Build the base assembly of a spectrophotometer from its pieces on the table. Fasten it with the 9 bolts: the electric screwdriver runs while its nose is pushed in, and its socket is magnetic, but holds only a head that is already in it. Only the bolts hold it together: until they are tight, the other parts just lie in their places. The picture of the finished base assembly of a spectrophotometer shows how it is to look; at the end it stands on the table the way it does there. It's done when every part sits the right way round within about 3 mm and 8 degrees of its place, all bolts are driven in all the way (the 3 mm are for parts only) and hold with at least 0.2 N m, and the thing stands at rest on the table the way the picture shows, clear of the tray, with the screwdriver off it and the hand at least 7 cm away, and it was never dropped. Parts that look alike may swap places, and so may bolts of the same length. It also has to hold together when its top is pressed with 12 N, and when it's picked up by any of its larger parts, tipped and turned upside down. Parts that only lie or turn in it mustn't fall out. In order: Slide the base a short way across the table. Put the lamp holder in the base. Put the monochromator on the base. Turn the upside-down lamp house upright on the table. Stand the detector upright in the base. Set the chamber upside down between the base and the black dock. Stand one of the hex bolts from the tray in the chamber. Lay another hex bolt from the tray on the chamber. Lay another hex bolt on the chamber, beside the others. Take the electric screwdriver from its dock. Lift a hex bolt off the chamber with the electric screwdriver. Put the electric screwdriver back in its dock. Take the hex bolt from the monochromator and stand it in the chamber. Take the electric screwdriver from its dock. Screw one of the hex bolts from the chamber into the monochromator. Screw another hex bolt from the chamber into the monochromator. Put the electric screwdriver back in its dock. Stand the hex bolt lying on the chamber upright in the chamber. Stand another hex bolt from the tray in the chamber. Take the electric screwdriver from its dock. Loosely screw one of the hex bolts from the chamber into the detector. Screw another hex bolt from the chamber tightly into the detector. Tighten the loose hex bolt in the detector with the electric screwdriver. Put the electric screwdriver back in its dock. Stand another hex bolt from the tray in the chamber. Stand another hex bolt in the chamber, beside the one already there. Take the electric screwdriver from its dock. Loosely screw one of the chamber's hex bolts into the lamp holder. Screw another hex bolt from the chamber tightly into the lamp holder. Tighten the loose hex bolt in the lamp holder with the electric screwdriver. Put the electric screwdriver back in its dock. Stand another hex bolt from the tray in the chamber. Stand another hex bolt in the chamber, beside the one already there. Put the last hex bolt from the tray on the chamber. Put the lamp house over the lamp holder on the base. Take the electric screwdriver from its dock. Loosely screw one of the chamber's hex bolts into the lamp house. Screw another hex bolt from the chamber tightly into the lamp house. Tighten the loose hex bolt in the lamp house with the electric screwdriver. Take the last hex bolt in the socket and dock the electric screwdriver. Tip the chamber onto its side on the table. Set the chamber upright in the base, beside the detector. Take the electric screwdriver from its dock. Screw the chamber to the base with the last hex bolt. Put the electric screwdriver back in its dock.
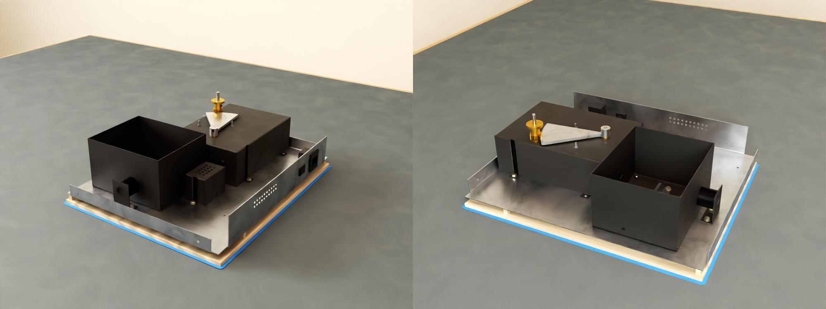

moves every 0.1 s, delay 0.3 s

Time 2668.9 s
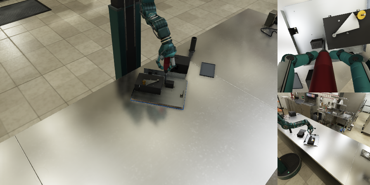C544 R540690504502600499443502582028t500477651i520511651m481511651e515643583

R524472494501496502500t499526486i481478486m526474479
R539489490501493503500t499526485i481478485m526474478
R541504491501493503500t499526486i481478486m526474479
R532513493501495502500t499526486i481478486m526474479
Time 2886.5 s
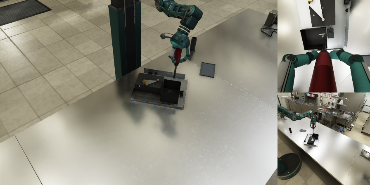C544 R551671490498600501576501565028t500478651i520511652m480511652e537622560

hold
hold
hold
hold
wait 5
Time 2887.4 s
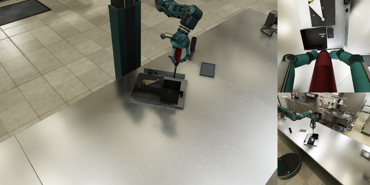C544 R551671490498600501576501565028t500478651i520511652m480511652e537622560

hold
hold
hold
hold
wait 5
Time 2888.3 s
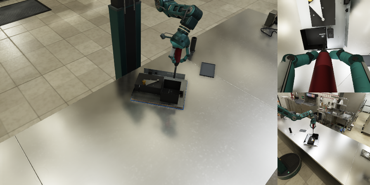C544 R551671490498600501576501565028t500478651i520511652m480511652e537622560

hold
hold
hold
hold
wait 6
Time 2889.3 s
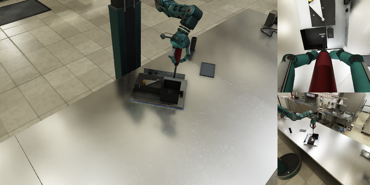C544 R551671490498600501576501565028t500478651i520511652m480511652e537622560

hold
hold
hold
hold
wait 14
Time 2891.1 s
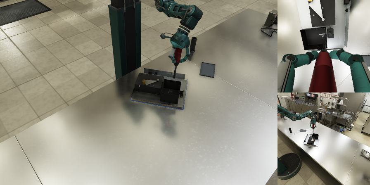C544 R551671490498600501576501565028t500478651i520511652m480511652e537622560

hold
hold
hold
hold
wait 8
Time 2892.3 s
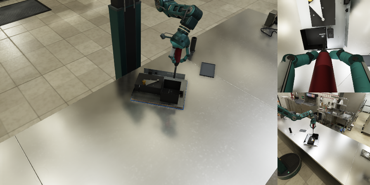C544 R551671490498600501576501565028t500478651i520511652m480511652e537622560

hold
hold
hold
hold
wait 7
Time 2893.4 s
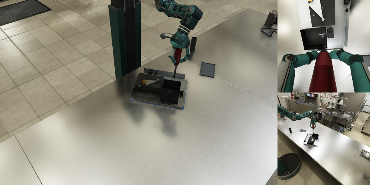C544 R551671490498600501576501565028t500478651i520511652m480511652e537622560

hold
hold
hold
hold
hold
hold
hold
Rt500524487
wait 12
Ri468481477
hold
hold
hold
hold
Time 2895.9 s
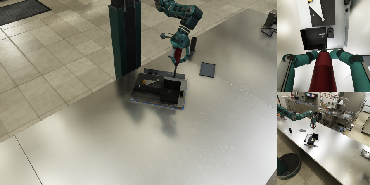C544 R551671490498600501576501565028t500478651i520511652m480511652e537622560

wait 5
Rm532482478
Rm532482478
Rm532482478
Rm532482478
Rm532482478
Rm532482478
Rm532482478
R500500500m532482478
R500508500499500500500m532482478
R500516499499500501500m532482478
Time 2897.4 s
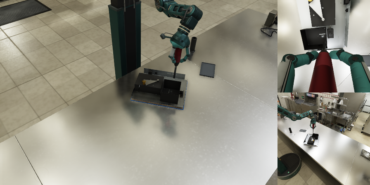C544 R551671490498600501576501565028t500478651i520511652m480511652e537622560

R499524500499500501500m532482478
R500527499m532482478
R499527500m532482478
R500521499m532482478
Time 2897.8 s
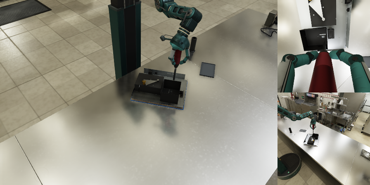C544 R551676490497600500576502565028t500478651i520511652m480511652e537623561

R500515500m532482478
R500509500m532482478
R500504501m532482478
R500500500m532482478
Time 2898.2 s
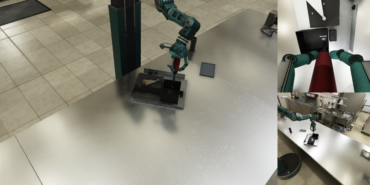C544 R551687490497600500576502565028t500478651i520511652m480511652e537622560

Rm532482478
Rm532482478
Rm532482478
Rm532482478
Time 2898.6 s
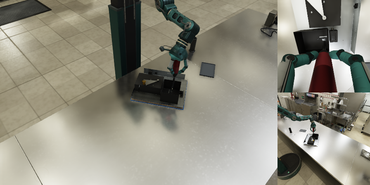C544 R551689490497600500576502565028t500478651i520511652m480511652e537622560

Rm532482478
Rm532482478
Rm532482478
Rm532482478
Rm532482478
Rm532482478
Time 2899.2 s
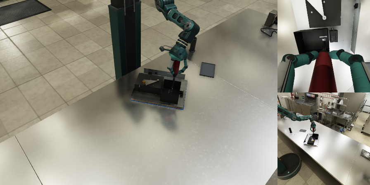C544 R551689490497600500576502565028t500478651i520511652m480511652e537622560

Rm532482478
Rm532482478
Rm532482478
Rm532482478
Rm532482478
Rm532482478
Rm532482478
Rm532482478
Rm532482478
Rm532482478
Rm532482478
Rm532482478
Rm532482478
Rm532482478
Rm532482478
Rm532482478
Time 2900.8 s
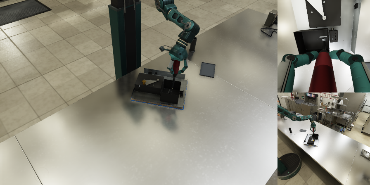C544 R551689490497600500576502565028t500478651i520511652m480511652e537622560

Rm532482478
Rm532482478
Rm532482478
Rm532482478
Rm532482478
Rm532482478
Rm532482478
Rm532482478
Rm532482478
Rm532482478
Rm532482478
Rm532482478
Rm532482478
Rm532482478
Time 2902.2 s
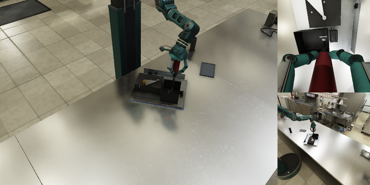C544 R551689490497600500576502565028t500478651i520511652m480511652e537622560

Rm532482478
Rm532482478
Rm532482478
Rm532482478
Rm532482478
Rm532482478
Rm532482478
Rm532482478
Rm532482478
Rm532482478
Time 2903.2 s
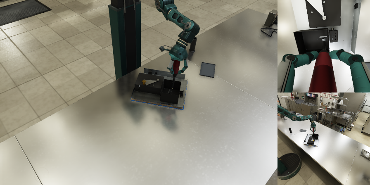C544 R551689490497600500576502565028t500478651i520511652m480511652e537622560

Rm532482478
Rm532482478
Rm532482478
Rm532482478
Rm532482478
Rm532482478
Rm532482478
Rm532482478
Rm532482478
Rm532482478
Rm532482478
Rm532482478
Rm532482478
Rm532482478
Rm532482478
Rt500524488m532482478
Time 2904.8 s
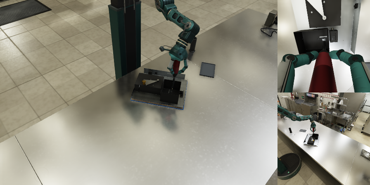C544 R551689490497600500576502565028t500478651i520511652m480511652e537622560

Rm532482478
Rm532482478
Rm532482478
Rm532482478
Rm532482478
Rm532482478
Rm532482478
Rm532482478
Rm532482478
Rm532482478
Rm532482478
Rm532482478
Rm532482478
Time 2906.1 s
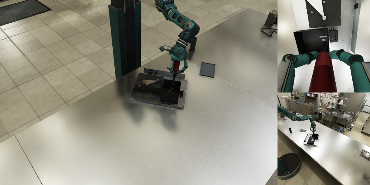C544 R551689490497600500576502565028t500478652i520511652m480511652e537622560

Rm532482478
Rm532482478
Rm532482478
Rm532482478
Rm532482478
Rm532482478
Rm532482478
Rm532482478
Rm532482478
Rm532482478
Rm532482478
Rm532482478
Rm532482478
Rm532482478
Rm532482478
Rm532482478
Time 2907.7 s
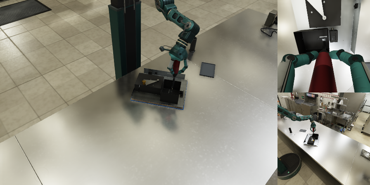C544 R551689490497600500576502565028t500478652i520511652m480511652e537622560

Rm532482478
Rm532482478
Rm532482478
Rm532482478
Rm532482478
Rm532482478
Rm532482478
Rm532482478
Rm532482478
Rm532482478
Rm532482478
Rm532482478
Rm532482478
Rm532482478
Rm532482478
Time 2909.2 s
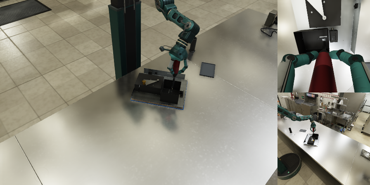C544 R551689490497600500576502565028t500478652i520511652m480511652e537622560

Rm532482478
Rm532482478
Rm532482478
Rm532482478
Rm532482478
Rm532482478
Rm532482478
Rm532482478
Rm532482478
Rm532482478
Rm532482478
Rm532482478
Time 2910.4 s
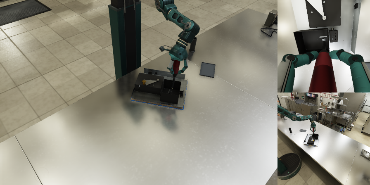C544 R551689490497600500576502565028t500478652i520511652m480511652e537622560

Rm532482478
Rm532482478
Rm532482478
Rm532482478
Rm532482478
Rm532482478
Rm532482478
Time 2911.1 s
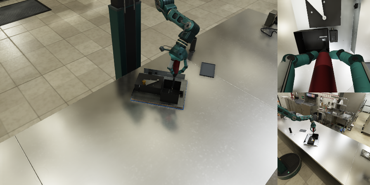C544 R551689490497600500576502565028t500478652i520511652m480511652e537622560

Rm532482478
Rm532482478
Rm532482478
Rm532482478
Rm532482478
Rm532482478
Rm532482478
Rm532482478
Rm532482478
Rm532482478
Rm532482478
R499501501m532482478
R498504501m532482478
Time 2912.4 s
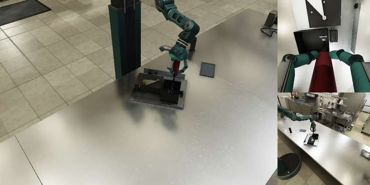C544 R551689490497600500576502565028t500478652i520511652m480511652e537622560

R498506501m532482478
R498505501m532482478
R499503500m532482478
R499502500m532482478
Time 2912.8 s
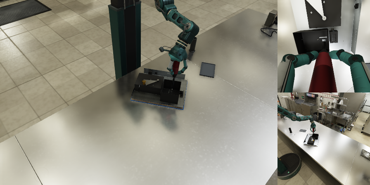C544 R550691490497600500576502565028t500478652i520511652m480511652e537622560

R499501500m532482478
Rm532482478
Rm532482478
Rm532482478
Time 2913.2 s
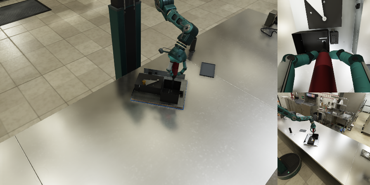C544 R550693490497600500576502565028t500478652i520511652m480511652e536622560

Rm532482478
Rm532482478
Rm532482478
Rm532482478
Rm532482478
R500500500m532482478
R500501500499500500500m532482478
R501501500m532482478
R501501500m532482478
Rm532482478
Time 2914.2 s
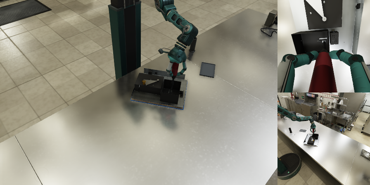C544 R550693490497600499576503565028t500478652i520511652m480511652e536623560

R500499501m532482478
Rm532482478
Rm532482478
Rm532482478
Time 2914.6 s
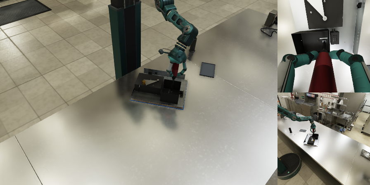C544 R550694490497600499576503565028t500478652i520511652m480511652e537622560

Rm532482478
Rm532482478
R500500500m532482478
Rm532482478
R500501500m532482478
Rm532482478
Rm532482478
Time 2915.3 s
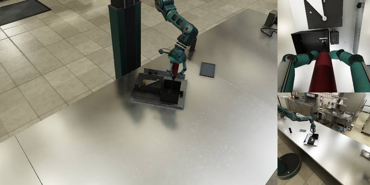C544 R550694490497600499576503565028t500478652i520511652m480511652e537622560

Rm532482478
Rm532482478
Rm532482478
Rm532482478
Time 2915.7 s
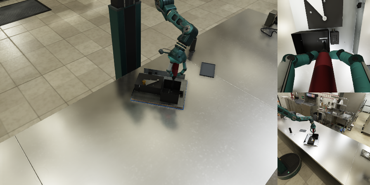C544 R550694490497600499576503565028t500478652i520511652m480511652e537622560

Rm532482478
Rm532482478
R500499500m532482478
R500497500m532482478
R500497501m532482478
R501498503m532482478
Rm532482478
Rm532482478
Rm532482478
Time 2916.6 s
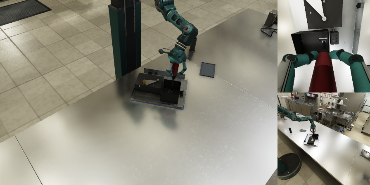C544 R550693490497600499576503565028t500478652i520511652m480511652e536623561

Rm532482478
Rm532482478
Rm532482478
Rm532482478
Rm532483478
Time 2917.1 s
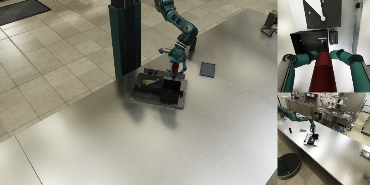C544 R550693491497600499576503565028t500478652i520511652m480511652e536624561

R499500501
R499501501
R499501500
R500500500
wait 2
R500499500
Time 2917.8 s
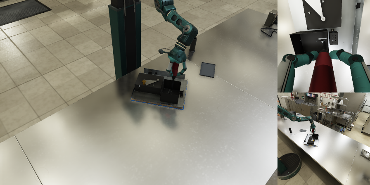C544 R550694491497600499576503565028t500478652i520511652m480511652e536624561

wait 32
Rm532483478
Rm532483478
Rm532483478
Rm532483478
Rm532483478
Rm532483478
Rm532483478
Rm532483478
Rm532483478
R499499500m532483478
Rm532483478
R500500500m532483478
Rm532483478
Rm532483478
Rm532483478
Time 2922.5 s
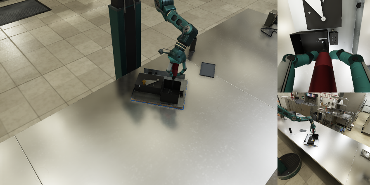C544 R550695491497600499576503565028t500478652i520511652m480511652e536623561

Rm532483478
Rm532483478
Rm532483478
Rm532483478
Rm532483478
Rm532483478
R500498500m532483478
Rm532483478
Rm532483478
Rm532483478
Rm532483478
Rm532483478
Rm532483478
Rm532483478
Rm532483478
Rm532483478
R500500501m532483478
R500501502500499500500m532483478
R500501501m532483478
Rm532483478
Rm532483478
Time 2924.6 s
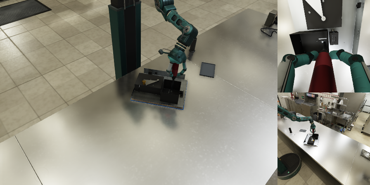C544 R550695491497600499576503565028t500478652i520511652m480511652e536623561

Rm532483478
Rm532483478
Rm532483478
Rm532483478
Rm532483478
Rm532483478
Rm532483478
Rm532483478
Rm532483478
Rm532483478
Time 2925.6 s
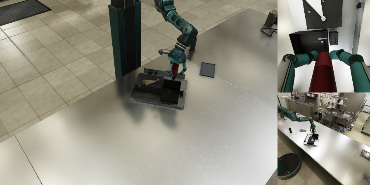C544 R550695491497600499575503566028t500478652i520511652m480511652e536623561

Rm532483478
Rm532483478
Rm532483478
Rm532483478
Rm532483477
Rm532483477
Rm532483478
Rm532483478
Rm532483478
Rm532483478
Rm532483478
Rm532483478
Rm532483478
Rm532483478
Rm532483478
Rm532483478
Rm532483478
Rm532483478
Rm532483478
Rm532483478
Rm532483478
Rm532483478
Rm532483478
Rm532483478
Rm532483478
Rm532483478
Rm532483478
Rm532483478
Rm532483478
Rm532483478
Rm532483478
R500500500m532483478
R500501500m532483478
R500503500m532483478
R500505500m532483478
R500505500m532483478
Rm532483478
R500504500m532483478
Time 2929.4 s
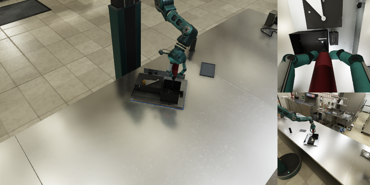C544 R550695491497600499575503566028t500478652i520511652m480511652e537623560

Rm532483478
Ri467482477m532483478
Ri467482477m532483478
Ri467482477m532483478
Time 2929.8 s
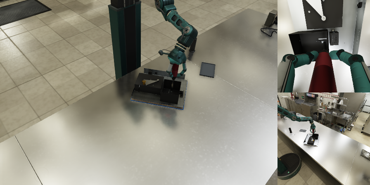C544 R550696491497600499575503566028t500478652i520511652m480511652e537622560

Ri467482477m532483478
Ri467482477m532483478
Ri467482477m532483478
R499502500i467482477m532483478
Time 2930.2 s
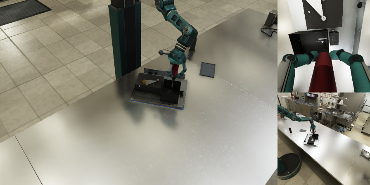C544 R550696491497600499575503566028t500478652i520511652m480511652e537622560

R499499500i467482477m532483478
R499498500i467482477m532483478
Ri467482477m533483478
R500499500i467482477m533483478
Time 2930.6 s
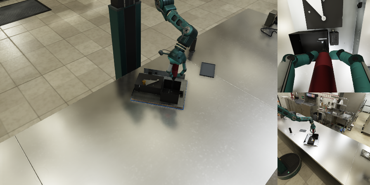C544 R550695491497600499575503566028t500478652i520511652m480511652e537623560

Ri467482477m533483478
Ri467482477m533483478
Ri467482477m533483478
Ri467482477m533483478
Ri467482477m533483478
Ri467482477m533483478
Ri467482477m533483478
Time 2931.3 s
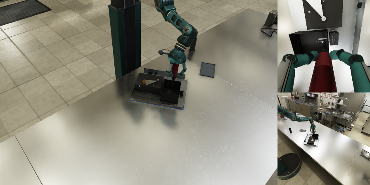C544 R550695491497600499575503566028t500478652i520511652m480511652e536623561

Ri467482477m533483478
Ri467482477m533483478
R500501500i467482477m533483478
R500503500i467482477m533483478
R500505501i467482477m533483478
R500505500i467482477m532483478
Ri467482477m532483478
R500504500i467482477m532483478
Ri467482477m532483478
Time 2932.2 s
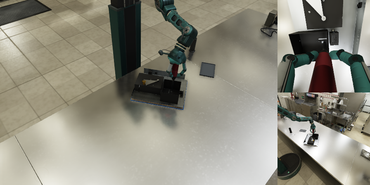C544 R550696491497600499576503565028t500478652i520511652m480511652e537622560

R500504501i467482477m532483478
Ri467482477m532483478
Ri467482477m532483478
R499505500i467482477m532483478
